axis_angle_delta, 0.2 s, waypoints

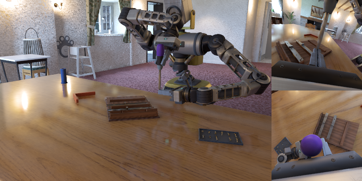R 403 82 1000, 49 -10 -86, -19 -98 0, 29. L 402 93 862, 0 -100 -9, -100 0 0, 2. Base. Camera 1312 636 1151, -77 -59 -26, -61 79 0

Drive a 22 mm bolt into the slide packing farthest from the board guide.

right position: 0.0 0.0 -0.1; gripper: 0.0
left position: 0.0 -0.1 0.5; rotation: -0.98 -0.18 -0.05 0.3; gripper: 0.0
